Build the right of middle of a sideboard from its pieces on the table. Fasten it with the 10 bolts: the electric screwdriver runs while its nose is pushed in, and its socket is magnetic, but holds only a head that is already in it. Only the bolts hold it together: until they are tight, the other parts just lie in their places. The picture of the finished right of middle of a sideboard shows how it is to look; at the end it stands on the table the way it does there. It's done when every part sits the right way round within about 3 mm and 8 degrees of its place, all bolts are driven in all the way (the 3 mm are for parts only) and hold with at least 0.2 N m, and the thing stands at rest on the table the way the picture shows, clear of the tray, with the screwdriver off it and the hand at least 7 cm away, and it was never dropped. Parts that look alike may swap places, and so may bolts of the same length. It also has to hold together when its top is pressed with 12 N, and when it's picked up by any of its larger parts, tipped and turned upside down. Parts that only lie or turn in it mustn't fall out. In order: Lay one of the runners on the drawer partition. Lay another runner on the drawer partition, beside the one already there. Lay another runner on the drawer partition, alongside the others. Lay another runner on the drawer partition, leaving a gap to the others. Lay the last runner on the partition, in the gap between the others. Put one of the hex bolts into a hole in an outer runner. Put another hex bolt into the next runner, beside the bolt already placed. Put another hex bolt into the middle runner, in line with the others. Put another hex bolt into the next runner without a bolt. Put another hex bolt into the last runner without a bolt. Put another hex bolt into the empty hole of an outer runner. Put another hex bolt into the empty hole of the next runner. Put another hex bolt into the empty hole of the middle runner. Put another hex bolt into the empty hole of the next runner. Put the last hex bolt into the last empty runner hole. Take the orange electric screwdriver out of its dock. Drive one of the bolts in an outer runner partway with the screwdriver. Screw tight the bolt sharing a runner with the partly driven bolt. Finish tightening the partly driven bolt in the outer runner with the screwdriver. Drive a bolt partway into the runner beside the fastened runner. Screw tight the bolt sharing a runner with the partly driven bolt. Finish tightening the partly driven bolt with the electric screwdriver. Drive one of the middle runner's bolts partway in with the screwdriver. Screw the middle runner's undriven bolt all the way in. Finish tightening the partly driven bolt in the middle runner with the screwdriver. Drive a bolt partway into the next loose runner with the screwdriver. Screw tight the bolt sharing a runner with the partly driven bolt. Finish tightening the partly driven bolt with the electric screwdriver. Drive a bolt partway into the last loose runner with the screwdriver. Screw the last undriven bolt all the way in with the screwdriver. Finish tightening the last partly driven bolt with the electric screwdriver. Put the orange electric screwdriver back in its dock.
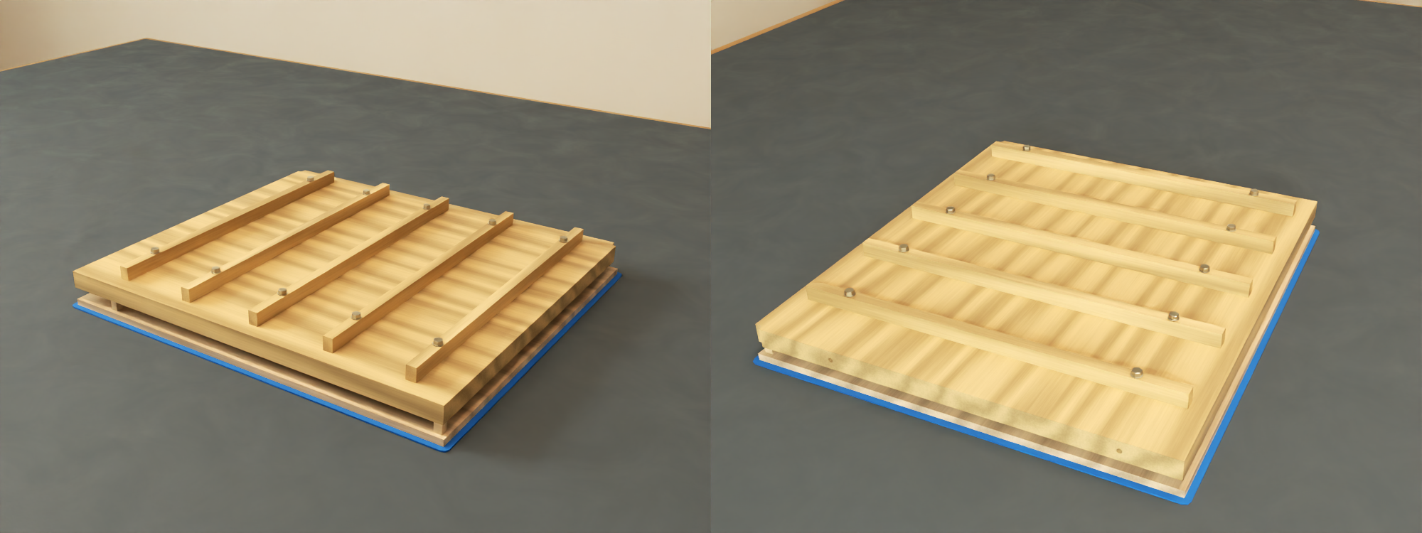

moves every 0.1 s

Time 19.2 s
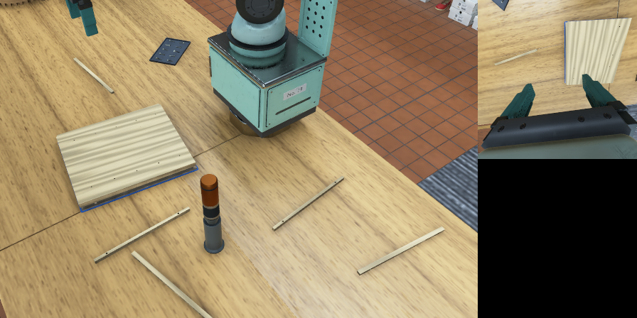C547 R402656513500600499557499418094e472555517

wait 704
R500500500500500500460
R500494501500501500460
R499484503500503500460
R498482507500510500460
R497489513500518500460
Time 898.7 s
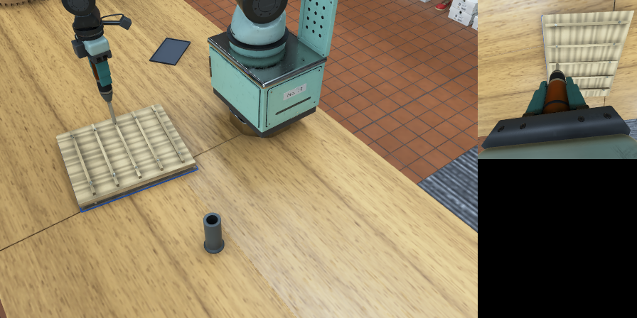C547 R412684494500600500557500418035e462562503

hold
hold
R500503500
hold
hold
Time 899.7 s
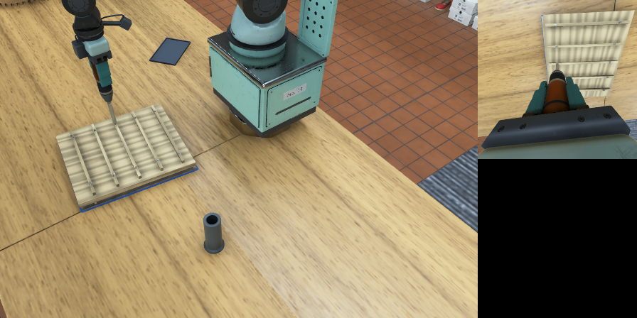C547 R412684494500600500557500418035e462562503

hold
hold
R500503500
hold
hold
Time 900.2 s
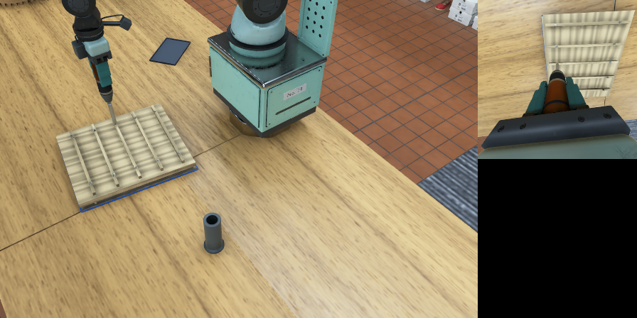C547 R412684494500600500557500418035e462562503

hold
hold
R500503501
hold
hold
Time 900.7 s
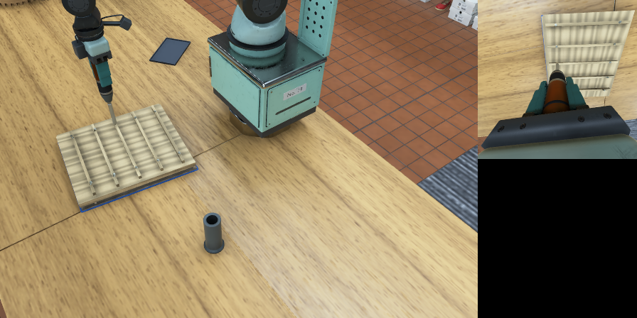C547 R412684494500600499557499418035e461562504

hold
hold
R500503500
hold
R500503500
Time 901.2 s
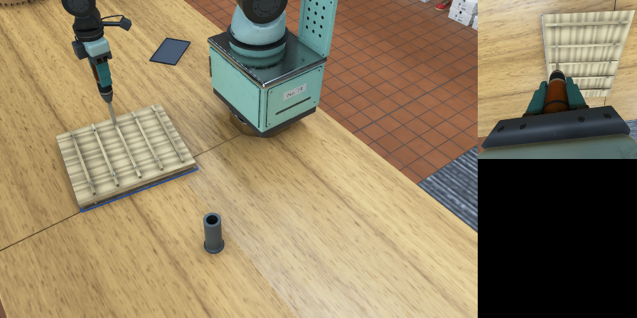C547 R412685494500600500557500418035e461562503

R500504501
hold
hold
hold
hold
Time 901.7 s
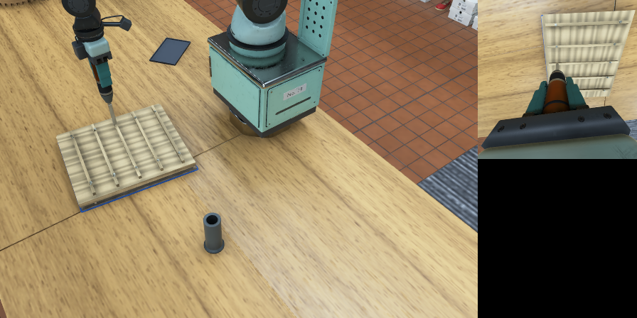C547 R412685494500600499557499418035e461562503

hold
hold
hold
hold
hold
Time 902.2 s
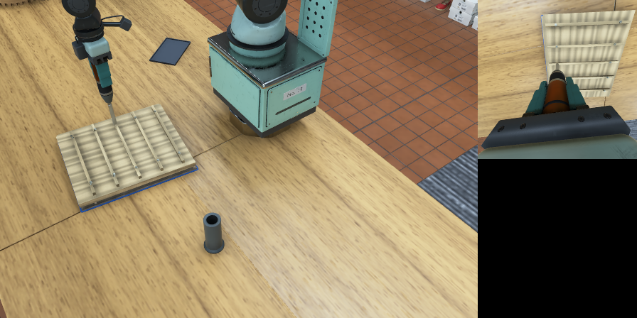C547 R412685494500600499557499418035e461562503

hold
hold
hold
R500503501
hold
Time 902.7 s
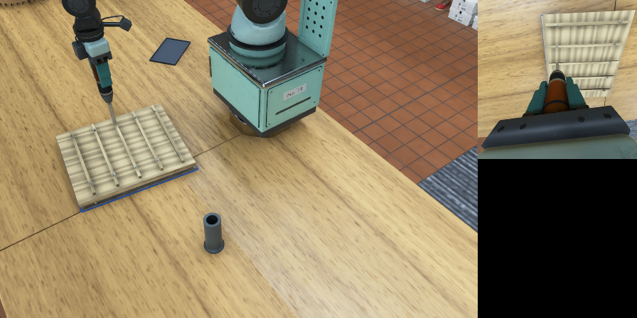C547 R412685494500600499557499418035e461562503

hold
R501503500
hold
hold
R500503501
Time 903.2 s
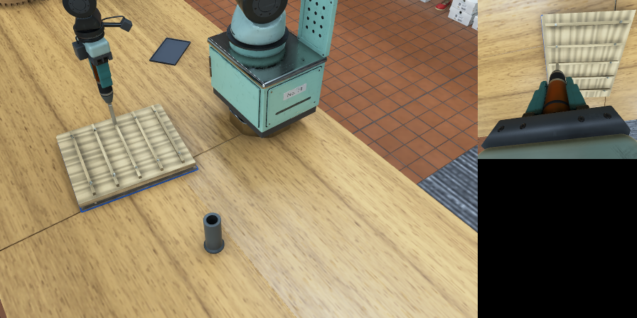C547 R412685494500600500557500418035e461562503

hold
hold
R500504500
hold
hold
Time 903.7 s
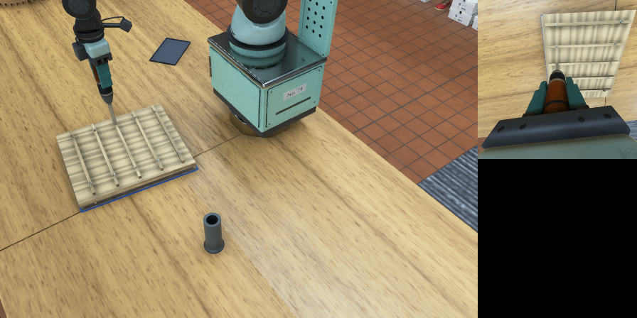C547 R412685494500600500557500418035e461562503

hold
R500502501
hold
R500503501
R500503500
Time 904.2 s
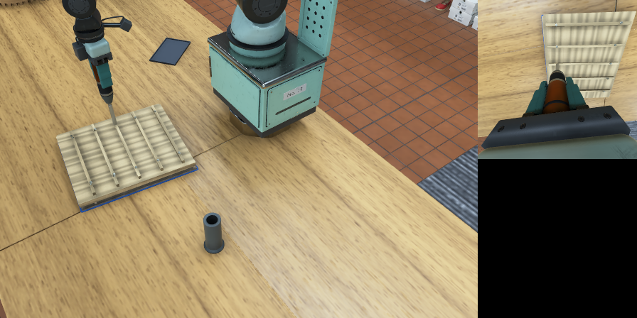C547 R412685494500600500558499418035e461562503

R500503500
hold
hold
hold
hold
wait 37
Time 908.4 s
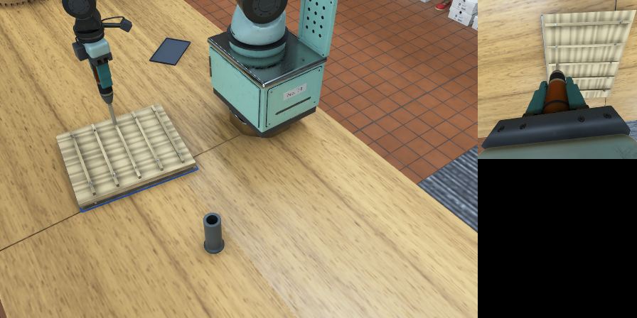C547 R412685494500600500557500418035e461562503

hold
hold
hold
R500498500
R500491500
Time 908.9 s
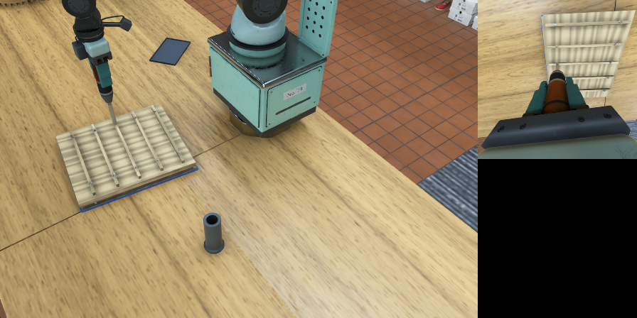C547 R412685494500600500557500418035e461562503

R503484493
R508478485
R515481471
R521488460
R524494453
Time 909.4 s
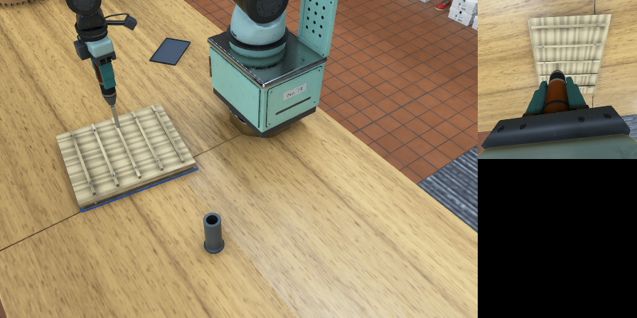C547 R419677480500600500557500418035e470558500

R524497452
R524501452
R522504454
R519506462
R516507469
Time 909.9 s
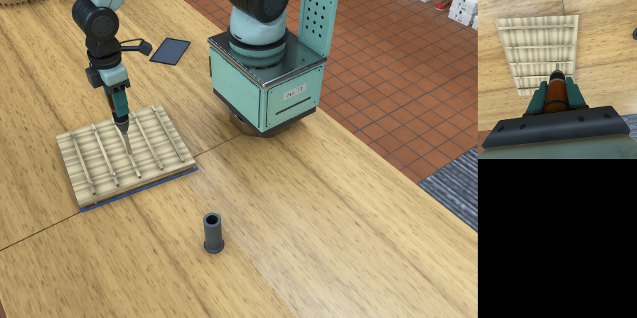C547 R430679456500600500557500418035e474559488

R511508478
R506509488
R503507495
R502504499
hold
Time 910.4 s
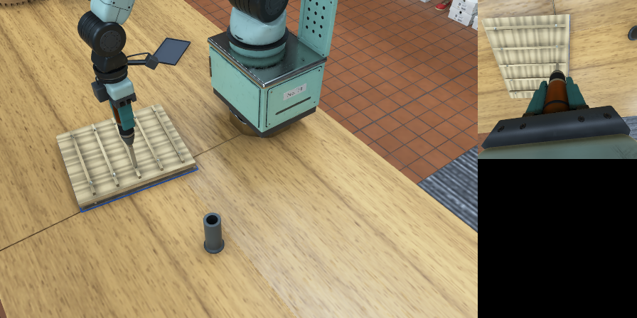C547 R433683452500600500557500418035e474561484

hold
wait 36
R499500500
R499500500499500499500
R500500501
hold
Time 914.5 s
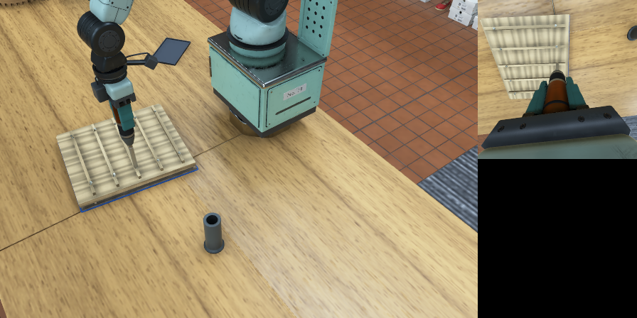C547 R433683452501600499557499418035e473561484

R500499500
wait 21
R500499499
R501499499501500501500
R501499499
hold
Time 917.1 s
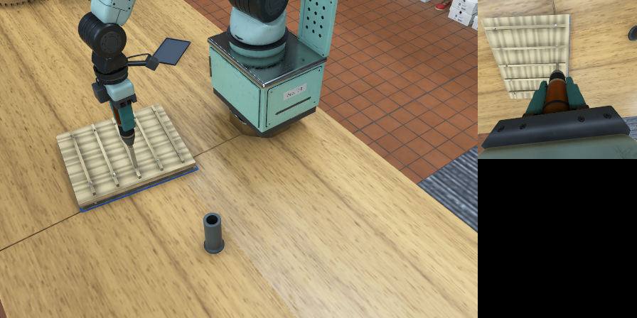C547 R433683452500600500557500418035e474561483

hold
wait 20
R500499501
R500499502499500500500
hold
hold
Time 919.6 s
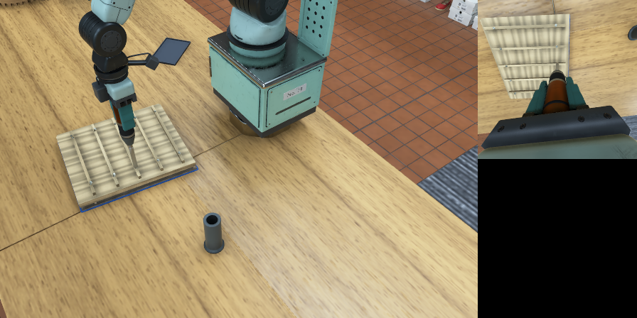C547 R433683452500600499557499418035e473561484

hold
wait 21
R500501500
R500502500
R500502500
R500502500
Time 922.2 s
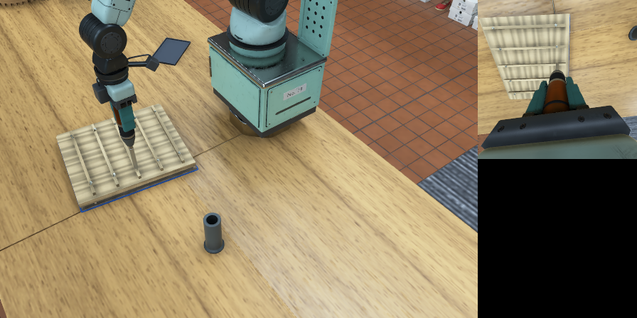C547 R433684452500600499557499418035e473562484

R500502500
R500503500
hold
R500503501
hold
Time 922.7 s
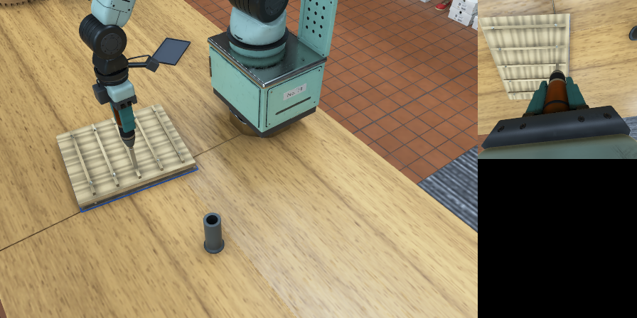C547 R433685452500600499557499418035e473562483

R500503501
R500503500
hold
hold
hold
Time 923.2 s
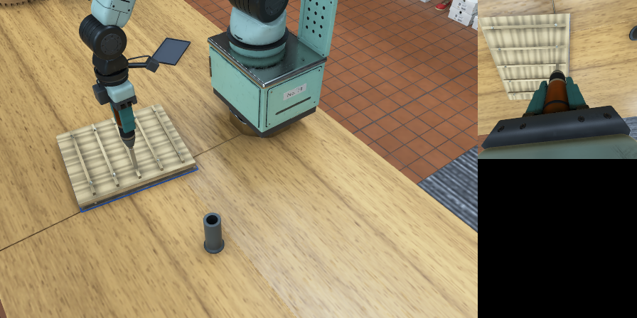C547 R433685452500600499557499418035e472562483

hold
R500503500
hold
R501503500
hold
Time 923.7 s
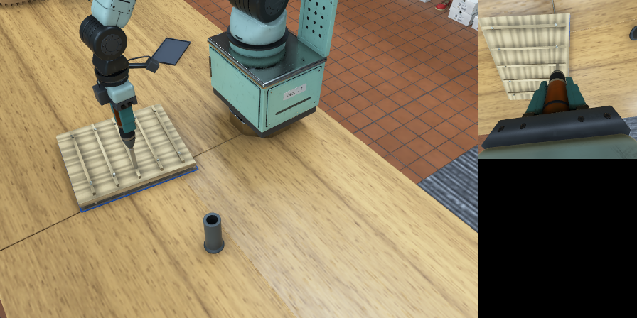C547 R433685452500600499557499418035e472562483

R500503500
hold
hold
hold
hold
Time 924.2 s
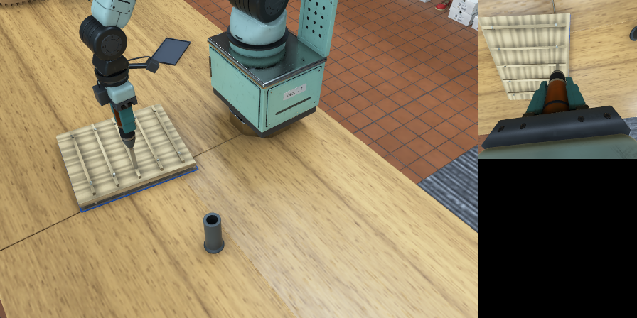C547 R433685452500600499558499419035e472562483

R500503501
hold
hold
hold
hold
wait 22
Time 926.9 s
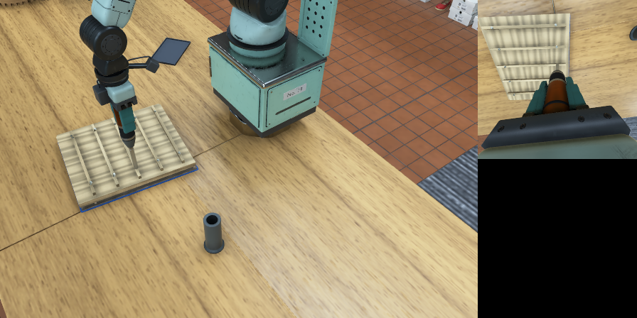C547 R433685452500600499557499418035e472562483

hold
hold
hold
hold
hold
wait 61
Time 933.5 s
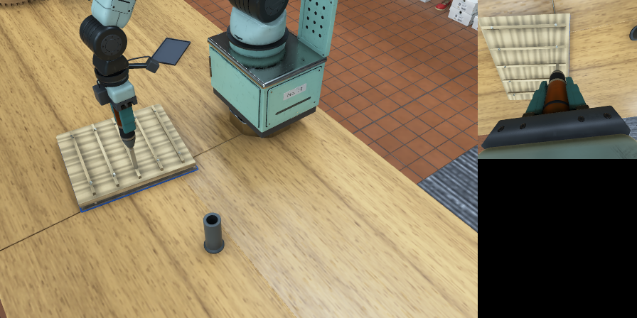C547 R433685452500600499557499418035e472562483

R500501501
R500495500
R499488499
R494482494501500502500
R487480488501500504500
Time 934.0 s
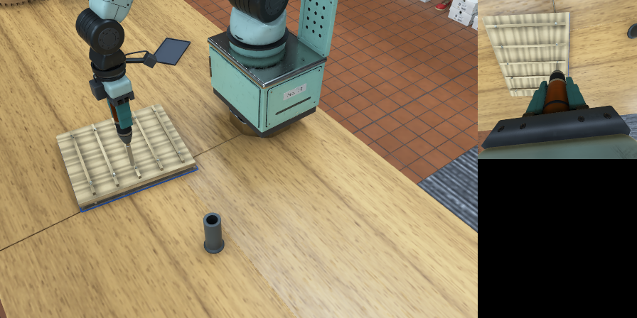C547 R431680450498600500557501418035e474561484

R480488483501500506500
R479498483501500506500
R485506487
R493508495500500502500
R497507498
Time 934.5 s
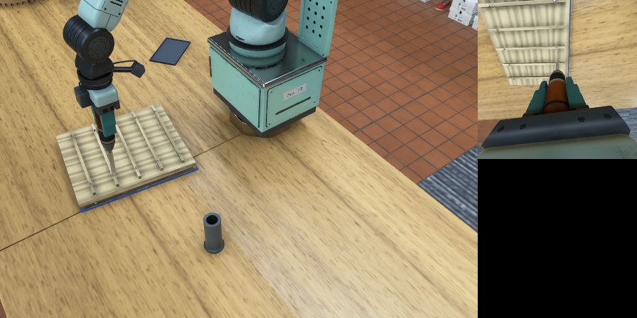C547 R424681444491600501557506418035e473564479

R499504500
R500501500
hold
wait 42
R501499500
hold
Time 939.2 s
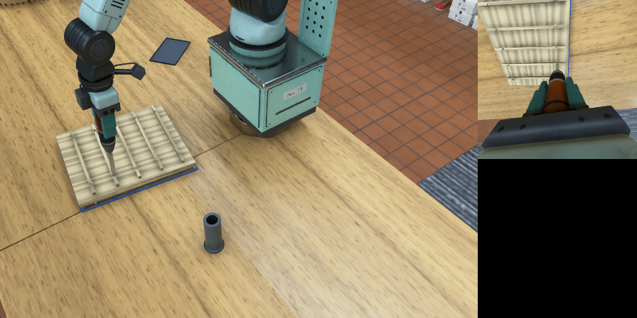C547 R424682444491600501557506418035e473564478

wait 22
R500500500
R500502500
R500502500
R500501500
R500500500499508500500
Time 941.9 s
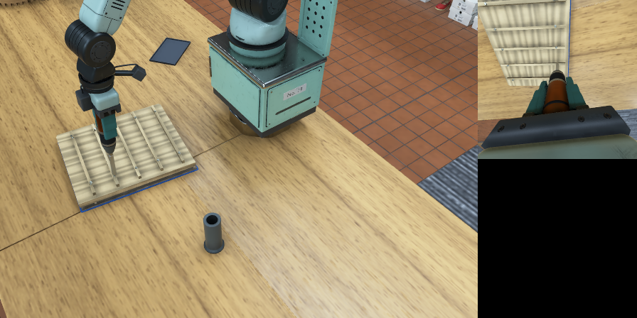C547 R424683444491600501557506418035e473565478

R499500500498522500500
R498500500497531500500
R496499500497534499500
R496499501497534498500
R496499501498535498500
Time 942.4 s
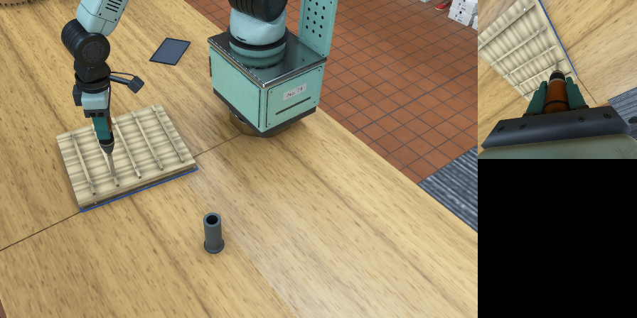C547 R423683445494600501507501400035e474566475

R496498500498534498500
R496498500498535498500
R495499500498535498500
R496499501499534498500
R496499500499534498500
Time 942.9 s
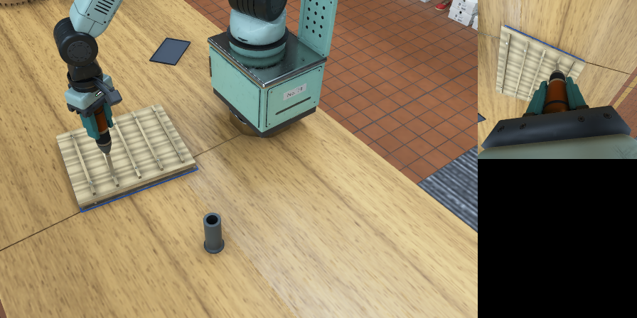C547 R421683445498600500445499417035e475568471

R498499500499534499500
R499499500500527500500
R499499500500513500500
hold
hold
